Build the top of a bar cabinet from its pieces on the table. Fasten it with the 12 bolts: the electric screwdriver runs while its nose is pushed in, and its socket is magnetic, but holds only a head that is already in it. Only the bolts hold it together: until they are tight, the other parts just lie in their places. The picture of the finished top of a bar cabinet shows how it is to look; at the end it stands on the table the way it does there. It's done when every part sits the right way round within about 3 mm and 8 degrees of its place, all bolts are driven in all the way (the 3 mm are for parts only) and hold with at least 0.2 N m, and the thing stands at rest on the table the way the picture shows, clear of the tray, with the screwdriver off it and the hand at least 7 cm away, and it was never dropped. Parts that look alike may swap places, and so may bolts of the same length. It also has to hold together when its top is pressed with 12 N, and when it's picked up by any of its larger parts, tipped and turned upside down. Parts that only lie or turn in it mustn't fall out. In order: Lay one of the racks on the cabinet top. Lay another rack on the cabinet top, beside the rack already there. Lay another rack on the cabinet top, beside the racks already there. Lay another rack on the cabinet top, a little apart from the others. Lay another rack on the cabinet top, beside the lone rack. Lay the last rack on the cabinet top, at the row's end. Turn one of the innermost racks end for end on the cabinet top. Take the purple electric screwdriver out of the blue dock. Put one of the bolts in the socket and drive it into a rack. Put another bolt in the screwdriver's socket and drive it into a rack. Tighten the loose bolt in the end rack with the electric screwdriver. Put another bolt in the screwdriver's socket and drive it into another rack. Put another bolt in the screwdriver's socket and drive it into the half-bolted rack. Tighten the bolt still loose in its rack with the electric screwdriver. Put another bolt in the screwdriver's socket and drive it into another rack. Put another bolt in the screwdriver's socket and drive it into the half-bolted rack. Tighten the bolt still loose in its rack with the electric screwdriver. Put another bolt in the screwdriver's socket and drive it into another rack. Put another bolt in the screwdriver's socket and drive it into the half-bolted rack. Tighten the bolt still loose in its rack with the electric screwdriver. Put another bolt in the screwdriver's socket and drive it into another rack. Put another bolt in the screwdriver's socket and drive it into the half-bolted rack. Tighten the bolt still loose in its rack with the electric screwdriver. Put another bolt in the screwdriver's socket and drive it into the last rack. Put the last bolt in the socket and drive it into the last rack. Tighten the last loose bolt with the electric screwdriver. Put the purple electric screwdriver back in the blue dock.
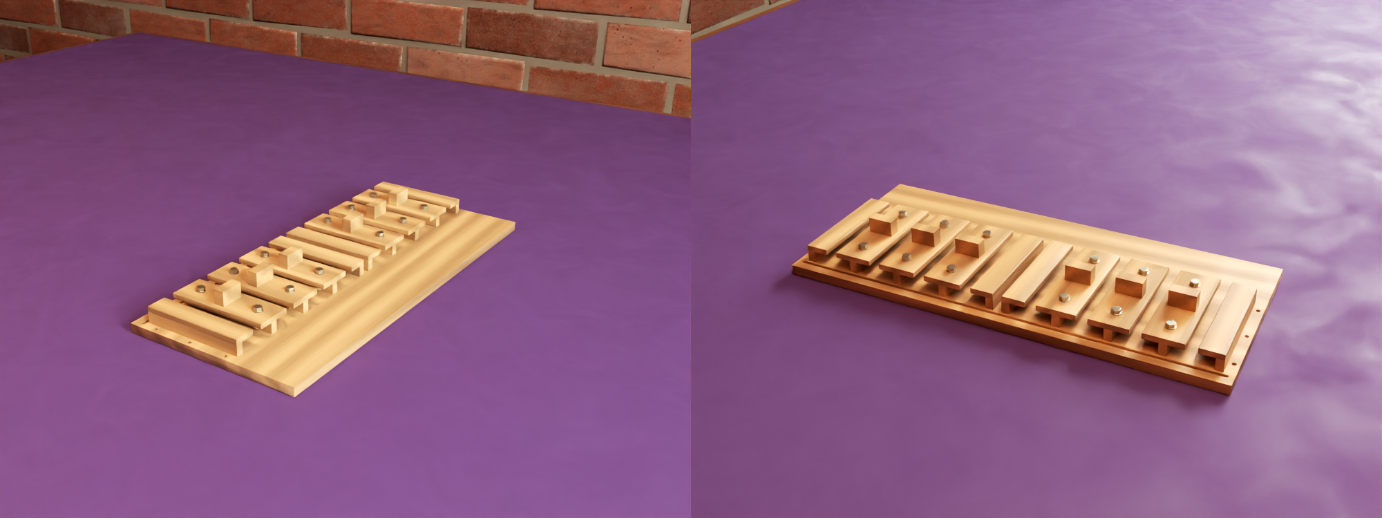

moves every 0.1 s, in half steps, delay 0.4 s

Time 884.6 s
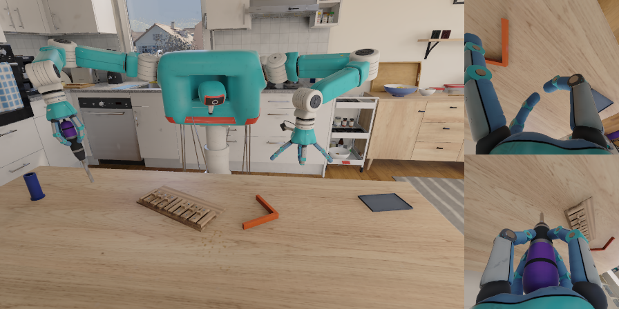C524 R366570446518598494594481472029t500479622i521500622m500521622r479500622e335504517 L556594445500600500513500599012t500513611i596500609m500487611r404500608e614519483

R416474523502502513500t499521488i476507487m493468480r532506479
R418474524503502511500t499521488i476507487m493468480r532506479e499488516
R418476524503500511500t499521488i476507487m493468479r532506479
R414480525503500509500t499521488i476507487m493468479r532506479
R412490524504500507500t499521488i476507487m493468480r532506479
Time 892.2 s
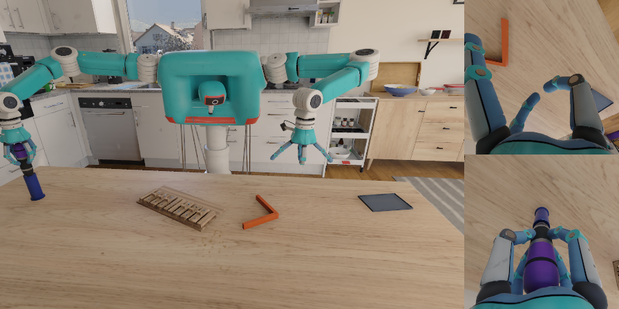C524 R306594462499600499595501469031t500478623i522500623m500522623r478500623e331513524 L556594445500600500513500599012t500513611i596500609m500487611r404500608e614518483

Rm500512500r487500500
Ri509500500
hold
Rr499500500
hold
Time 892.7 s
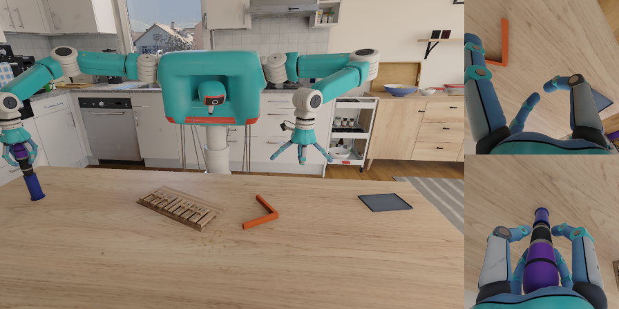C524 R306595462499600500595501470052t500467623i531500623m500532623r468500623e331513524 L556594445500600500513500599012t500513611i596500609m500487611r404500608e614519483

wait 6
R499492502
R499482502
R500466500
R500448500
R500436500
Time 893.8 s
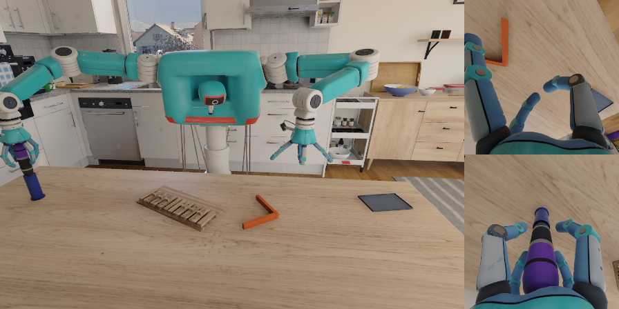C524 R306595462499600500595501470061t500463623i537500623m500537623r462500623e331513524 L556594445500600500513500599012t500513611i596500609m500487611r404500608e614519483

R501430502
R501426502
R501424502
R513434500
R528446496
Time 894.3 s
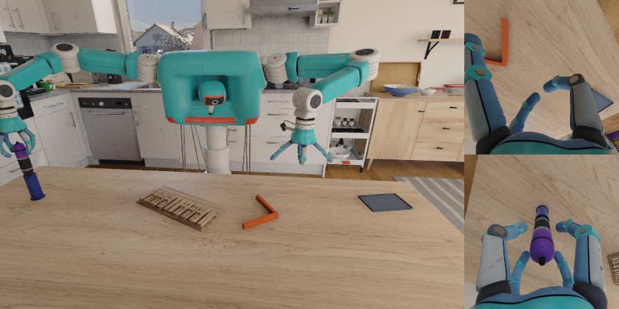C524 R306583462499600499595501470061t500463623i537500623m500537623r462500623e332509526 L556594445500600500513500599012t500513611i596500609m500487611r404500608e614519483

R550462492
R574480488
R586492486
R587498486
R572498488
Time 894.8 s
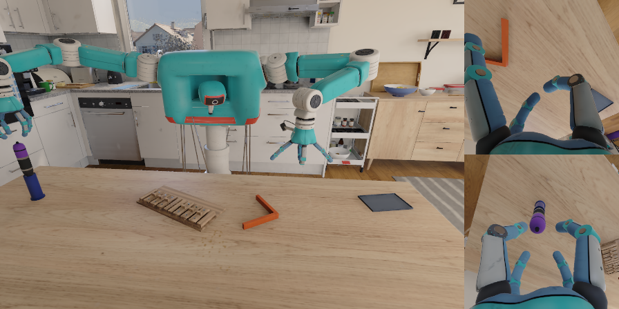C524 R310567461499600499595501469061t500463623i537500623m500537623r462500623e332504530 L556594445500600500513500599012t500513611i596500609m500487611r404500608e614519483

R550496492
R528496496
Re502492499
hold
hold
